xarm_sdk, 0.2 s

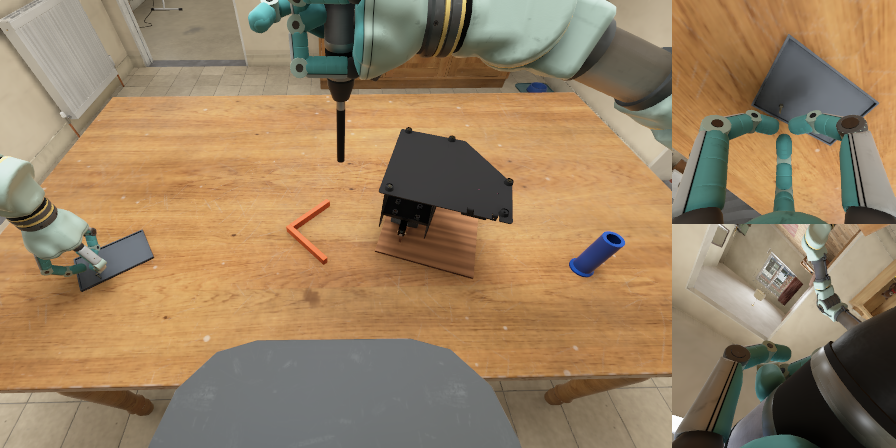R 422 70 498, 0 100 -1, -99 0 -16, 2, tips 0 0 136, -4 -3 82, 14 -16 79. L 454 500 43, 0 0 -100, 99 11 0, 12, tips 0 14 133, 13 -7 132, -12 -7 132. Base. Camera 102 1 602, 63 -1 -77, -1 -100 0
right.set_servo_cartesian([421.6, 70.5, 498.1, -92.9, 80.5, -3.0])
right.set_gripper_position(11)
right.move_thumb(0.0, 0.3, 135.9)
right.move_index(-3.9, -2.8, 82.4)
right.move_middle(14.2, -16.2, 79.4)
left.set_servo_cartesian([454.2, 500.0, 43.0, -179.8, 0.2, 96.3])
left.set_gripper_position(74)
left.move_thumb(0.0, 14.3, 132.7)
left.move_index(12.6, -7.4, 132.5)
left.move_middle(-11.9, -6.8, 132.1)
base.move(0.0, 0.0, 0.0)

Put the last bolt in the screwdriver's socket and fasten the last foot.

right.set_servo_cartesian([421.9, 70.2, 498.4, -94.9, 80.5, -5.0])
right.set_gripper_position(20)
right.move_thumb(0.0, 0.4, 135.9)
right.move_index(8.1, 18.2, 22.4)
right.move_middle(-20.8, 2.8, 20.4)
left.set_servo_cartesian([454.0, 501.6, 30.1, -179.9, 0.2, 98.4])
left.set_gripper_position(75)
left.move_index(11.9, -6.8, 132.4)
left.move_middle(-11.4, -6.4, 132.1)
base.move(0.0, -0.1, 0.0)
